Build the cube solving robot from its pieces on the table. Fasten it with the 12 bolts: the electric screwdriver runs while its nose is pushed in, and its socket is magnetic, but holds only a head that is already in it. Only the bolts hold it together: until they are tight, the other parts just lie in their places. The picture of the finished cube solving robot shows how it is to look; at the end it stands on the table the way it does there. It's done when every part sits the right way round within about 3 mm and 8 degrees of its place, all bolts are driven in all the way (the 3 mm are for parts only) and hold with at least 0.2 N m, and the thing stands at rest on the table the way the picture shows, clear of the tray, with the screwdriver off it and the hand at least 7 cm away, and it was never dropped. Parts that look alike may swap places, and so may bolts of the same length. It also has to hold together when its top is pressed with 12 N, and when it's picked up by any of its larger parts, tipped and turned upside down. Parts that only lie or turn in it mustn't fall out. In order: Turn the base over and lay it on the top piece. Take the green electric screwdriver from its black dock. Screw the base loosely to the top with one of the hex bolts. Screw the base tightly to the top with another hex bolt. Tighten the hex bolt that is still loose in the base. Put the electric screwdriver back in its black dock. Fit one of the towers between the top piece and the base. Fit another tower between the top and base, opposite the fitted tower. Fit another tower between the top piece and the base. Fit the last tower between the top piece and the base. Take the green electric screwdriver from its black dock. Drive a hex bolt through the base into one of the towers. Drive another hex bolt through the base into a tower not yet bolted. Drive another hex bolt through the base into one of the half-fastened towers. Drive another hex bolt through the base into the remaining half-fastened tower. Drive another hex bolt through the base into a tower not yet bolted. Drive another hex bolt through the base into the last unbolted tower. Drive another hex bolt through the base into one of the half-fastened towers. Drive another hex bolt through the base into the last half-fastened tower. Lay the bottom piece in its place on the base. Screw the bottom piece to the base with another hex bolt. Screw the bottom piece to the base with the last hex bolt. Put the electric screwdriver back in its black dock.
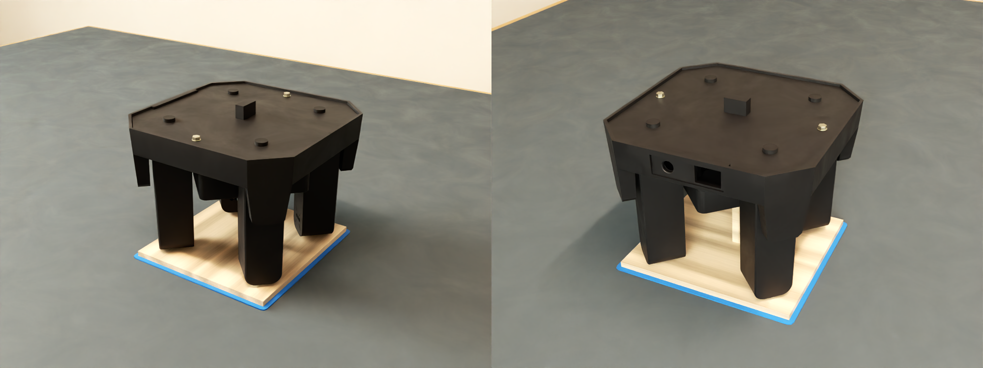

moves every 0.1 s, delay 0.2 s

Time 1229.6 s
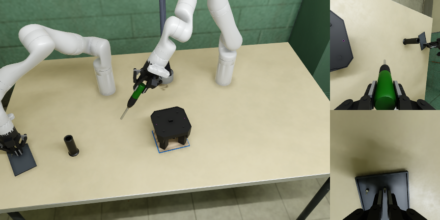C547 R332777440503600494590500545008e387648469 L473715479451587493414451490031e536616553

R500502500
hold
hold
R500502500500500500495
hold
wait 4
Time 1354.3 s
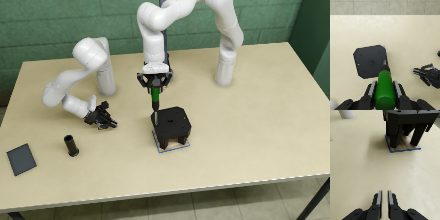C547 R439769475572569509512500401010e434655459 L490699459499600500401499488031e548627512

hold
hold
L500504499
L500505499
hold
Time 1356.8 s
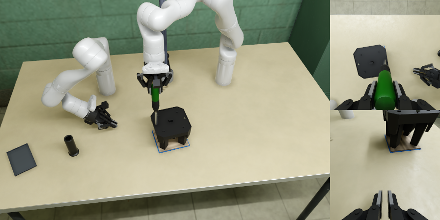C547 R439769475572569509512500401010e434655459 L490699459500600501401500488031e547628512

hold
hold
hold
hold
hold
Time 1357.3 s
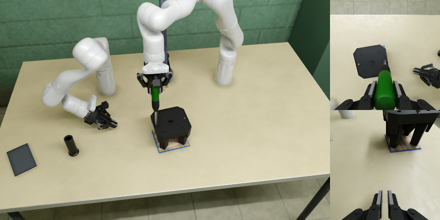C547 R439769475572569509512500401010e434655459 L490699459500600501401500488031e547628512

hold
hold
hold
L500501500
L500503500
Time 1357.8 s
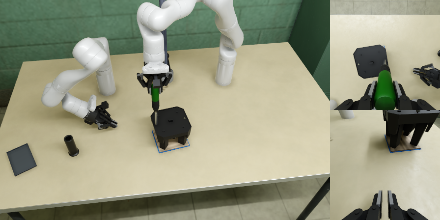C547 R439769475572569509512500401010e434655459 L490699459500600501401500488031e547628512

L500504500
L500505500
L500505500
L500505500
L500505499
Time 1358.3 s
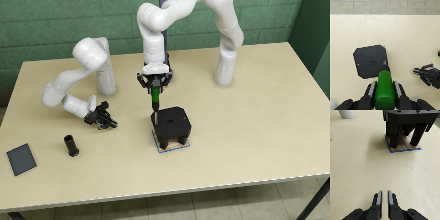C547 R439769475572569509512500401010e434655459 L490699459500600501401500488031e548627512

hold
hold
hold
hold
hold
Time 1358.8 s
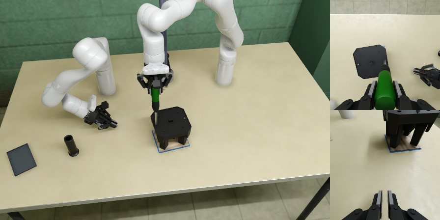C547 R439769475572569509512500401010e434655459 L490700459499600501401500488031e548628512

L500505499
hold
hold
hold
hold
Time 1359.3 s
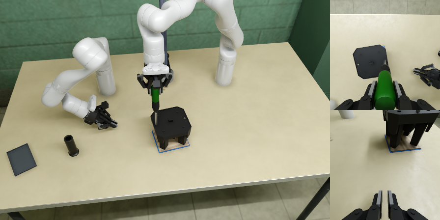C547 R439769475572569509512500401010e434655459 L490700459499600501401500488031e548628512

hold
hold
L501505500
hold
hold
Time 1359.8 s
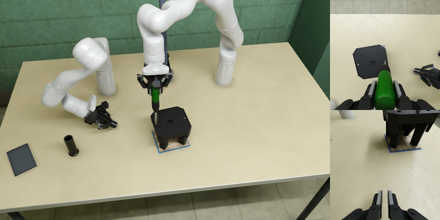C547 R439769475572569509512500401010e434655459 L490700459499600501401500488031e548628512

hold
hold
hold
hold
L500503500
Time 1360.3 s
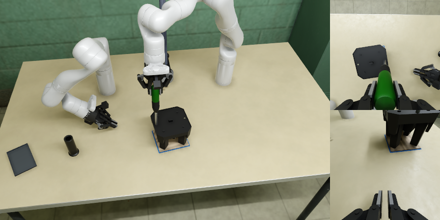C547 R439769475572569509512500401010e434655459 L490700459499600501401499487031e548627512

L500502500
L500500500
L500500499
L500500499
hold
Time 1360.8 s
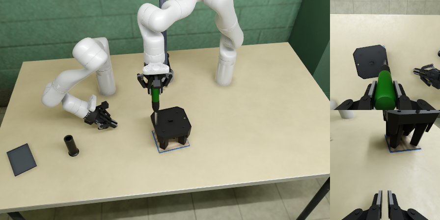C547 R439769475572569509512500401010e434655459 L490699459499600501401499488031e548627512

L500500500
hold
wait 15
L500500500500499500500
L500500500500497500500
L500500500500495499500
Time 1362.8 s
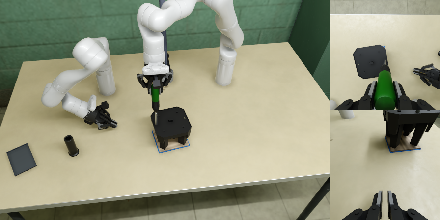C547 R439769475572569509512500401010e434655459 L490699459499600501401500488031e548628512

L500499500
hold
L501498500500499500500
L501497500
L500496500
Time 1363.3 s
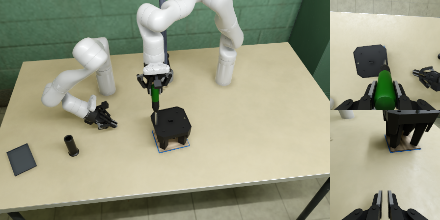C547 R439769475572569509512500401010e434655459 L490699459500600501401500483031e547628512

L500495500
L500495500
L500497500
L499498500
hold
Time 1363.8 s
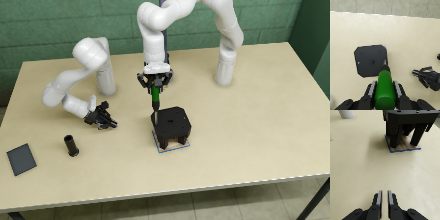C547 R439769475572569509512500401010e434655459 L490698459500600501402500482031e547628512

hold
hold
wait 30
R499497500
R497493500500500500540
R494487498500498501540e503491506
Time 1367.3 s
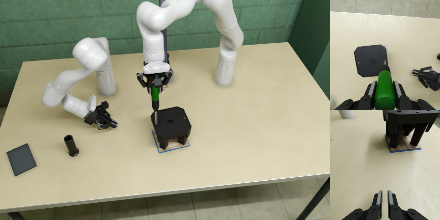C547 R439769475572569509512500401010e434655459 L490698459500600501402500482031e547628512

R493482495500495502540
R495477489499488504540
R497474484498481507531
R501473477496473511500e541478528
R506474472495467513500
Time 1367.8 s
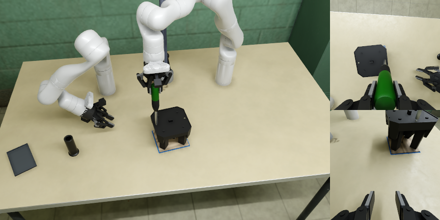C547 R436761473568572514520500402050e437648464 L490698459500600501402500482031e547628512

R509475471493465513500
R509475472491465512500e535489527
R508475471490465510500
R509474470489464509500
R509473469487463508500 L500498500
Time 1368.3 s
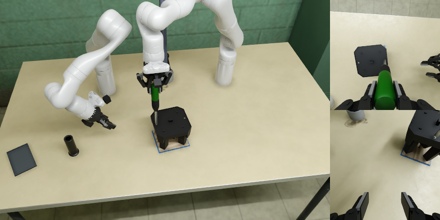C547 R438747459537586535570499428060e457639480 L490698459500600501402500482031e547628512

R511472468486463506500 L500496500
R510471470485465504500e510485527 L500491500
R510471473485466502500 L500486500
R509471475486467501500 L497482501501497501500
R510470475486466499500 L493481503503491501500
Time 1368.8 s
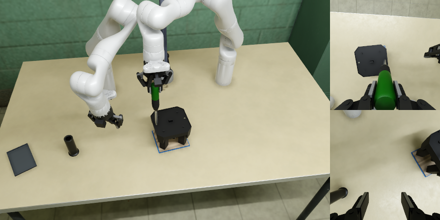C547 R443732443504597525599499487060e465632494 L490696459500600501402500482031e546628512

R510470478487468497500 L488484505505484502500
R509471482488471496500 L483490507506478502500e481514496
R508474486489474495500 L481495508506474503500e481511501
R507474492490475494500 L480501509506473503500e487503507
R506474498491475493500 L482506508505473504500e493495512
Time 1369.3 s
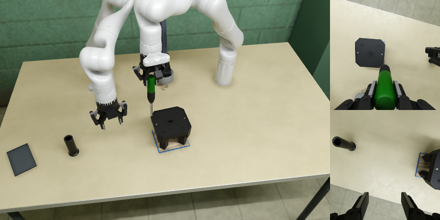C547 R449717431500600501589499546060e459622506 L486688460496600507408499461031e540633509

R506477504492475493500 L483509507505474504500e496491516
R503484510493477493500 L485510506504475504500e498488519
R501489516495478492500 L488510505503477504500e498487522
R499491518495479492500 L489512505503478504500e497487524
R498494520496480492500 L490512504502478505500
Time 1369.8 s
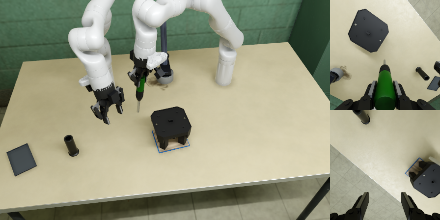C547 R452704431515598489558500581060e446613517 L476692465484598512438499422031e536631515

R499498522497481492500e474492512 L490512503502478505500e501487523
R498501523498481492500e473494509 L491513503502478505500
R497501523498481492500e476496506 L491513504502479505500
R497504523499481492500e480498501 L493512503501480505500e499490524
R497505523500480492500 L494511503500481504500e494493527
